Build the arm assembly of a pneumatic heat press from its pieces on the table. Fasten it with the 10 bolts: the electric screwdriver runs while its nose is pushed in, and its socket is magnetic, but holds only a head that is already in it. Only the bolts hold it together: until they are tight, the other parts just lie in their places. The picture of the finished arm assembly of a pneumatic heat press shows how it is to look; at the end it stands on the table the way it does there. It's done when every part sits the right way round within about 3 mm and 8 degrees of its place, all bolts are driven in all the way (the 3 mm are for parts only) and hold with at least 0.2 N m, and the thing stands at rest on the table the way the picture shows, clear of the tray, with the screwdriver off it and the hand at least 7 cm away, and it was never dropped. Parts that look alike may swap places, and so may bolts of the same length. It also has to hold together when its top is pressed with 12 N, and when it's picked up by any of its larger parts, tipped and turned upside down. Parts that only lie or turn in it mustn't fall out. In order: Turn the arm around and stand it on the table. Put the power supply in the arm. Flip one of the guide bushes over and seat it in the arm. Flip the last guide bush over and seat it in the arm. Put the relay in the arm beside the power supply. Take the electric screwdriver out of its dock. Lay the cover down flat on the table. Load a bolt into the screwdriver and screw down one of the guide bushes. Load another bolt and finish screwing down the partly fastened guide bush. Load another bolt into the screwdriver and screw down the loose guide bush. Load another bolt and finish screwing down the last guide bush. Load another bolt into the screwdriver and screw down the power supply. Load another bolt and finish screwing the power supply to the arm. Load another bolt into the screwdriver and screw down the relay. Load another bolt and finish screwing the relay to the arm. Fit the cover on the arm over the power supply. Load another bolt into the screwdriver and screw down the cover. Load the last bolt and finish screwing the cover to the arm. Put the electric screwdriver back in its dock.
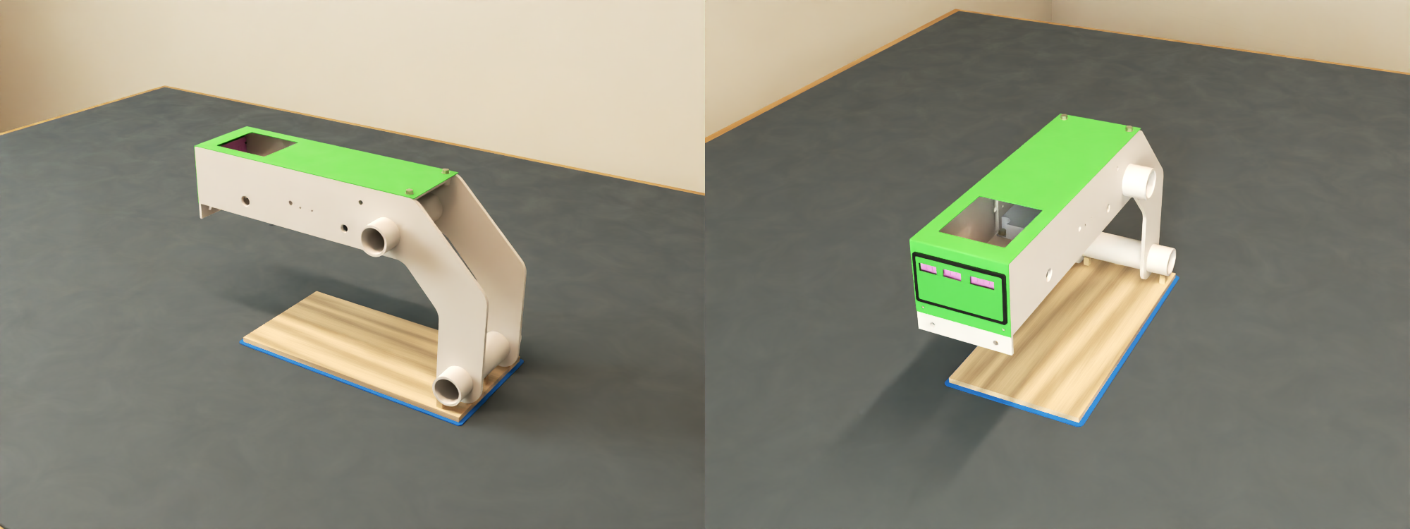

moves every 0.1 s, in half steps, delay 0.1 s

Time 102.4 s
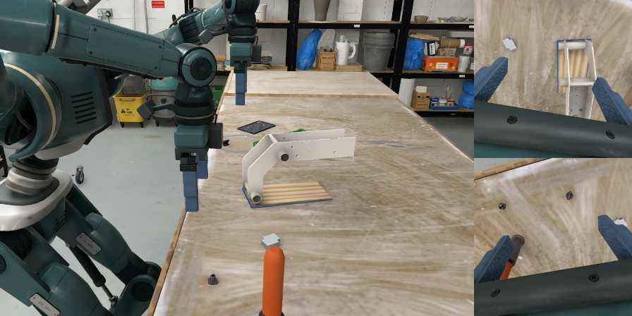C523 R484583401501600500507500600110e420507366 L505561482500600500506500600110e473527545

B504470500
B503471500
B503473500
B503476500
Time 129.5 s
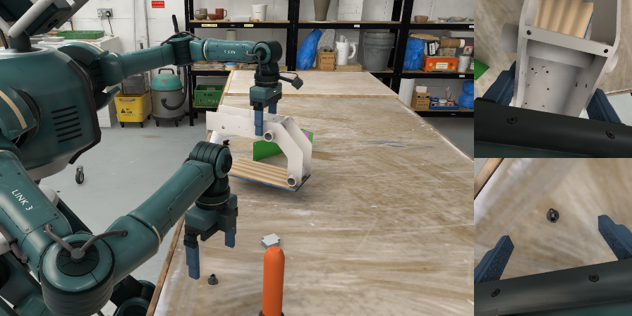C523 R489627416500600500555500583110e450584353 L520595522499600500458500409074e459544563

L492494502500464498500e492496506
L492496502500466498500
L492498502500468500500
L494500502500472500500
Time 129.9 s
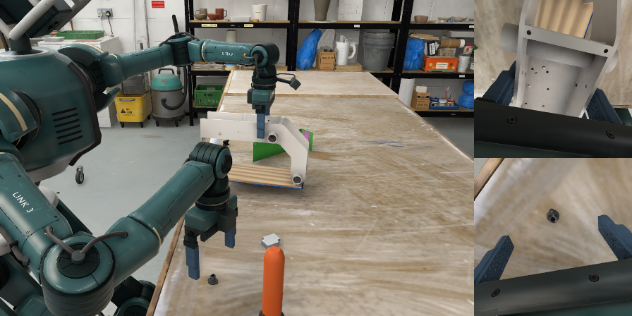C523 R489627416500600500555500583110e450585353 L518597522499600500484500401074e457544565

L496506500500478500500
L496510500500488500500
L496510498500494500500
L498502500
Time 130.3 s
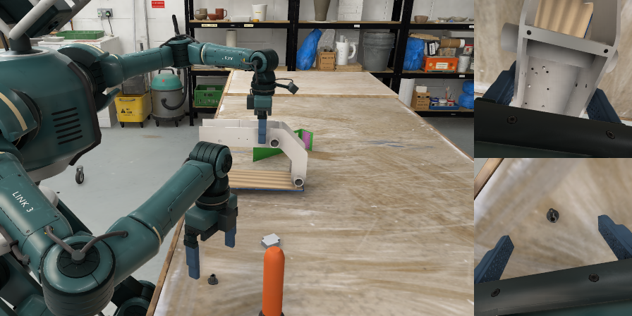C523 R489627416500600500555500583110e450585353 L518601522499600500495500400074e457545565

L498496498
hold
L498488498
hold
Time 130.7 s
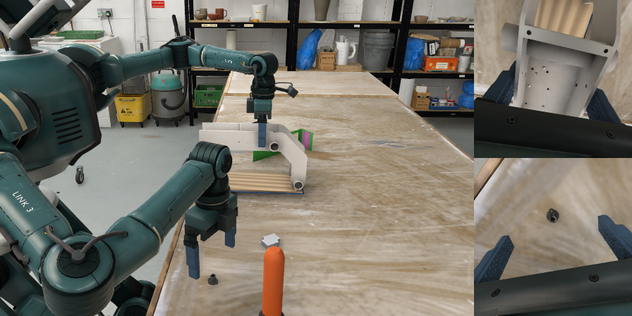C523 R489627416500600500555500583110e450585353 L518603522499600500495500400074e457546565

L498486500500498498500
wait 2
L498486498
L498488498
L498490498
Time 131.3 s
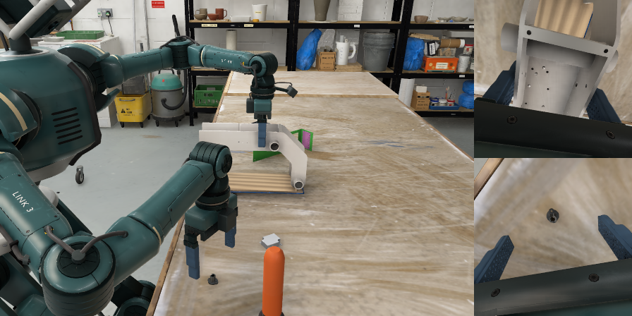C523 R489627416500600500555500583110e450585353 L518603522500600500496500400074e457546566

L498494498
L498496498
L498496498
L498494498
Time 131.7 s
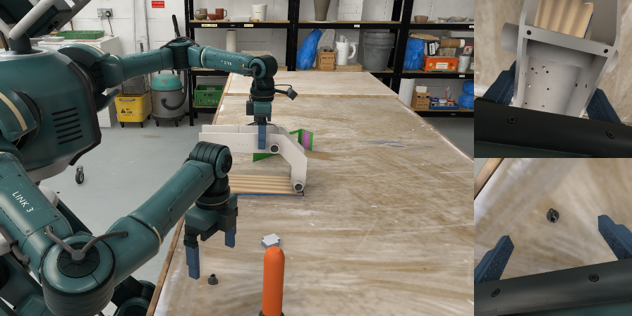C523 R489627416500600500555500583110e450585353 L518605522500600500496500400074e457547566

L498494498500502500500
L498496498
L498498498e500498500
L498500498
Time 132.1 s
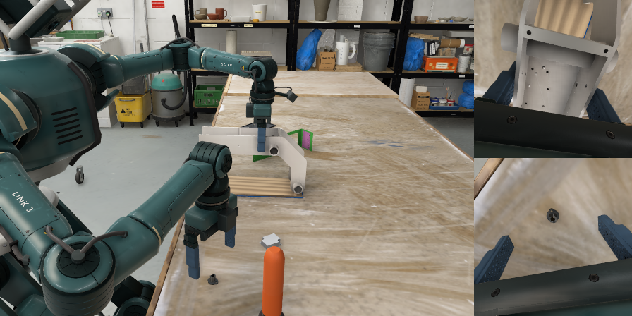C523 R489627416500600500555500583110e450585353 L517606522500600500495500400074e457548566

L500502498
L500504498
L500488500500500500500
hold
hold
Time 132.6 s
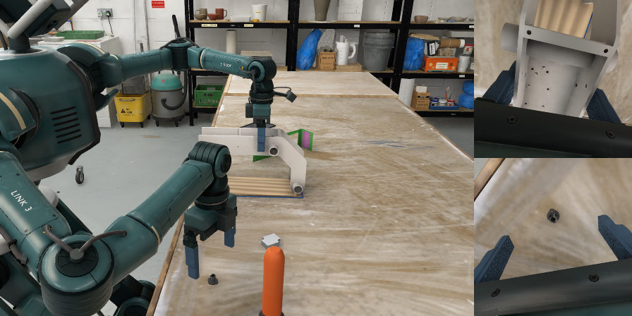C523 R489627416500600500555500583110e450585353 L517606522500600500495500400074e457547566

hold
hold
hold
L500500498500500500526
hold
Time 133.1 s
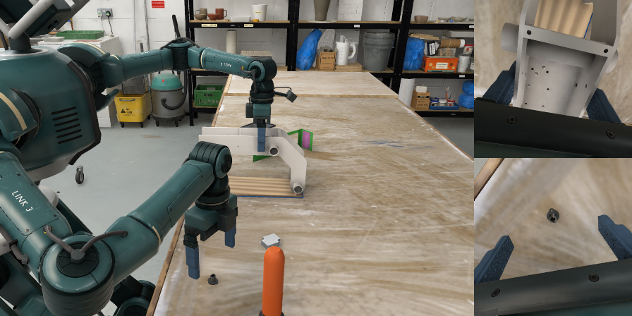C523 R489627416500600500555500583110e450585353 L517606522500600500495500400074e457547566

hold
hold
L496504502500500502500
hold
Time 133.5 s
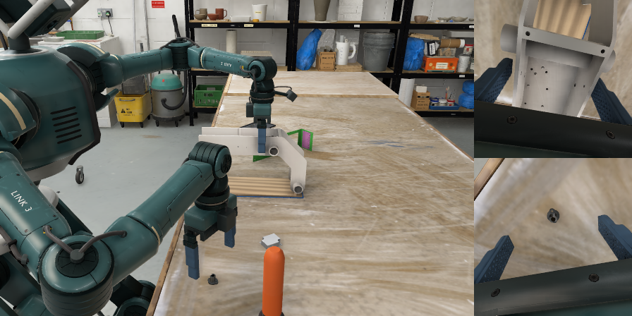C523 R489627416500600500555500583110e450585353 L518606522500600500495500400100e457547566

hold
L500502500
hold
hold
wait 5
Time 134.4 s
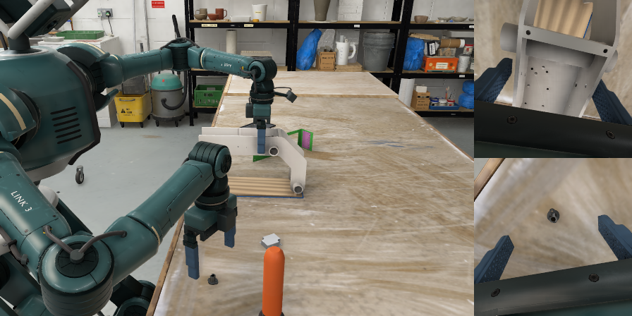C523 R489627416500600500555500583110e450585353 L517606522500600500495500400100e457548566

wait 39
R500500498
R500500488 L500494500
R498500474 L500484500
R497500452 L500466500
R497502432 L500452500
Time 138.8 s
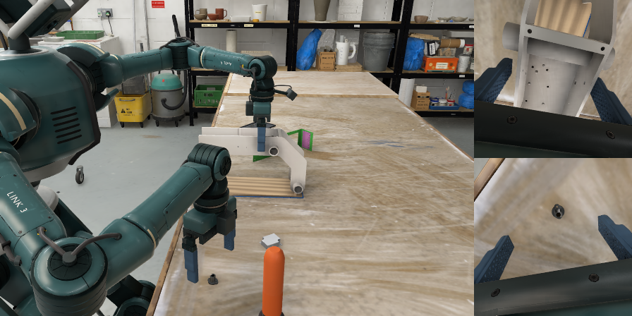C523 R488627411500600500555500583110e447584349 L517603522500600500495500400100e457546566

R497502422 L500442492500502500500
R495500424 L498442482500506500460
R495498442 L501450462500514500460
R497498462 L503466442500522502460
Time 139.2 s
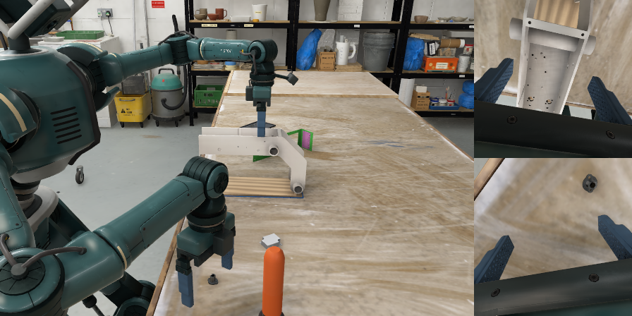C523 R488627396501600500555499583110e439580339 L517591518500600499490499400088e458542563

R500500482 L503490422500528502468
L501510406500532500500
L501524396500534500500e539498443
L501530394500534500500
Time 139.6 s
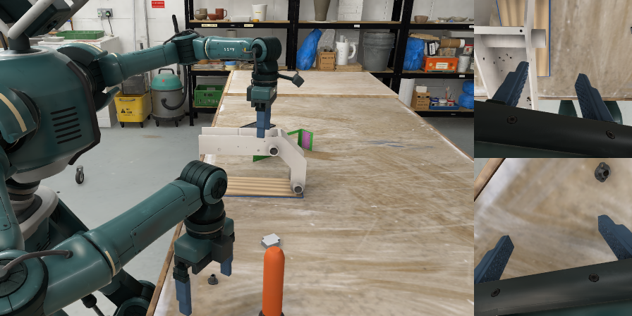C523 R487627393500600500555500583110e437580338 L518592499499600500468500405056e466541553

L503536398500534500500
L505542402500534500500
L507544404500534500500
L507546406498534500500
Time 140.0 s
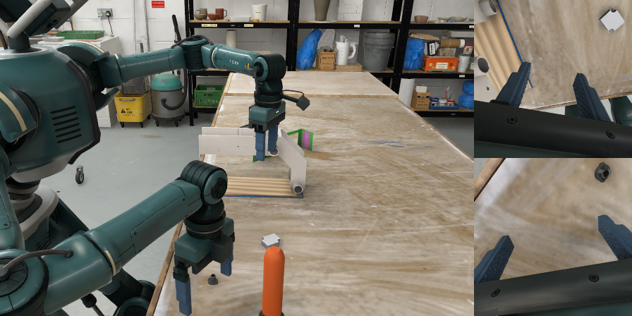C523 R487627393500600500555500583110e437579338 L519600479499600500446500416056e474544538

L507554410498534500500
L507560416500534498500
L505570420500536498500
L505574426500534498500
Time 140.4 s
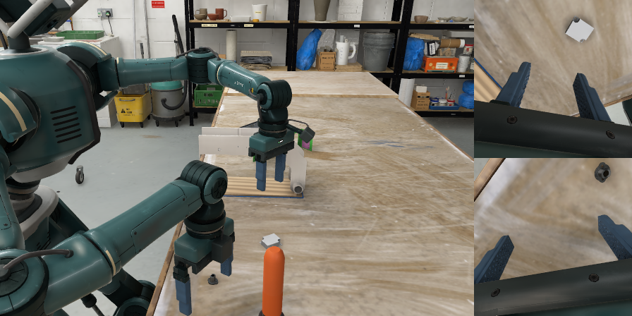C523 R487627393500600500555500583110e437579338 L520611463499600500428500430056e478549525

L503572442498530500500
L501566456498526500500
L500550472500520500500
L500532484500512498500
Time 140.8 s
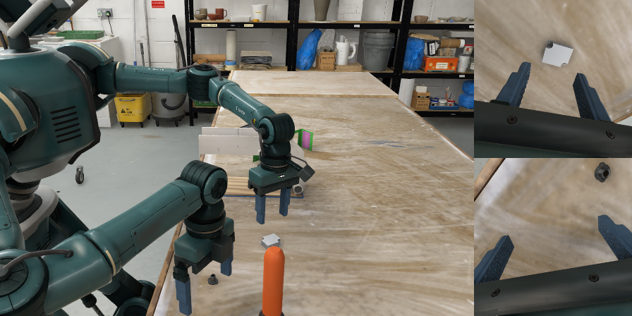C523 R488627393500600500555500583110e437579338 L520626451498600501414499448056e479559511

L500516494
hold
hold
hold
hold
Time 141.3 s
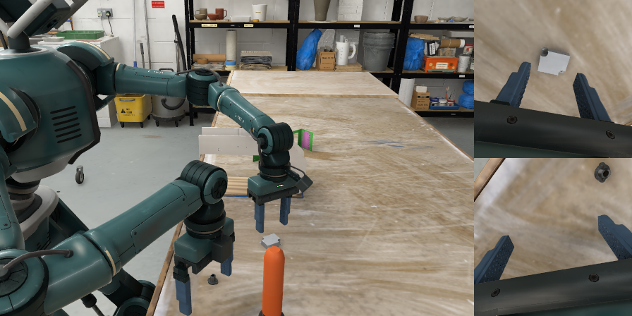C523 R487627393500600500555500583110e437579338 L520628450499600500413500450056e479560510

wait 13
L500504500
L500510500500502500500
L498518500
L498526500
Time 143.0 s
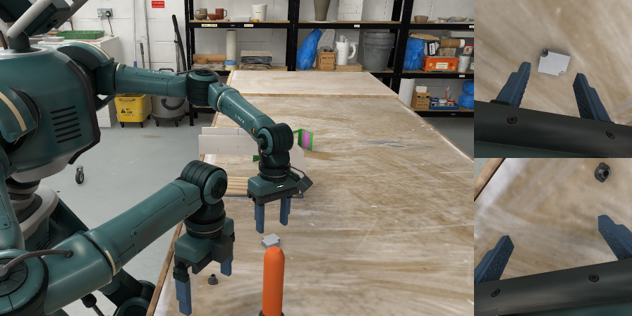C523 R487627393500600500555500583110e437579338 L520630450500600500413500451056e479561510

L498532502
L500534502
L502530500
L500524500
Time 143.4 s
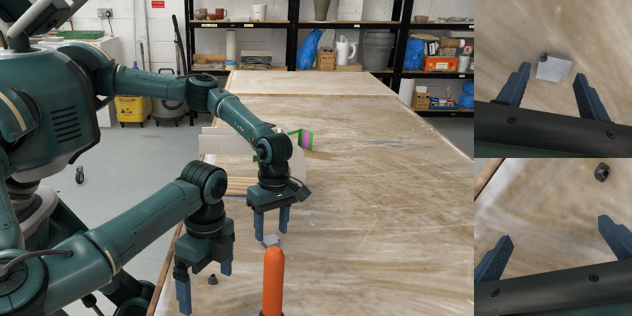C523 R487627393500600500555500583110e437579338 L520636450499600500413500451056e479564509

L500516500
L500510500
hold
hold
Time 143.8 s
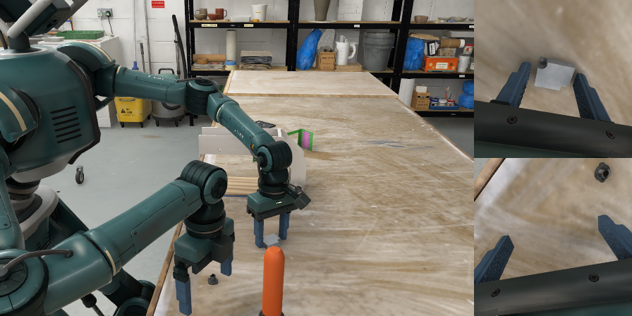C523 R487627393500600500555500583110e437579338 L520639450499600500413500451056e478566508

L500500500500502500460
L500500500500500500460
L500500500500500500460
L500500500500500500460
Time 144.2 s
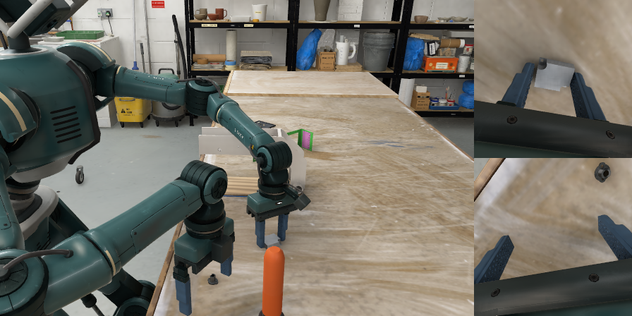C523 R487627393500600500555500583110e437579338 L520639450499600500413500451042e478566508

L500500500500500500490
L500500500500500500490
L500500500500500500490
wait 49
R502492506502496498500 L500494500
R502480514506488494500 L502486500
R504460528510478488500 L500472500498498502500
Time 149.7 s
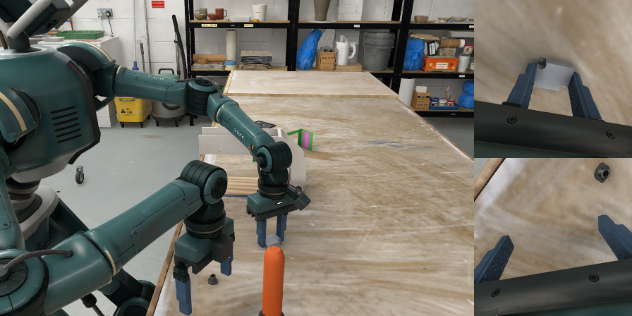C523 R488626394501600501553498585110e437579338 L520639450499600500413500451041e478565509

R509442540514468482500 L498458500496496504500
R513428556518458476500 L492440502492488510500
R511422568518452472500 L486428504486480516500
R513418574518450468500 L484414510480472524500
